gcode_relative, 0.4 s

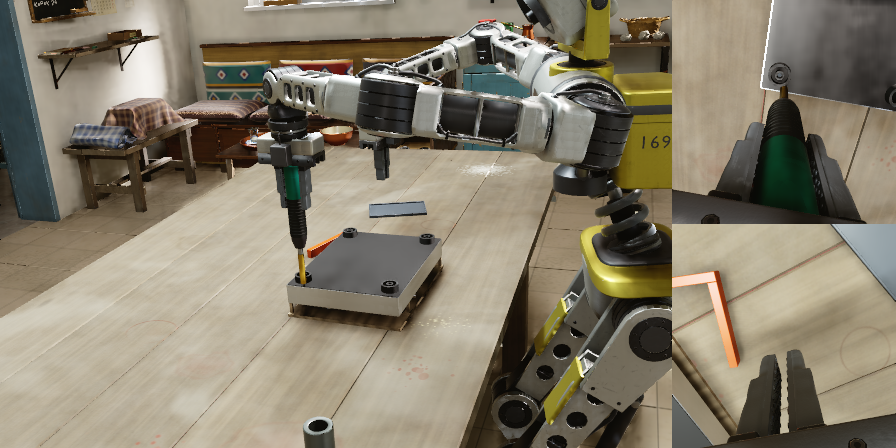R 430 -351 152, 0 0 -100, -42 -91 0, 7. L 535 79 233, 0 0 -100, -96 28 0, 31. Base. Camera 217 1303 647, 19 -92 -34, -98 -17 -7

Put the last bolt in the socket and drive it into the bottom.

T1 G91 G1 X0.0 Y0.0 Z0.0 A0.0 B0.0 C0.0 S8.6
T2 G91 G1 X0.4 Y0.1 Z-4.8 A0.0 B0.0 C0.0 S0.0
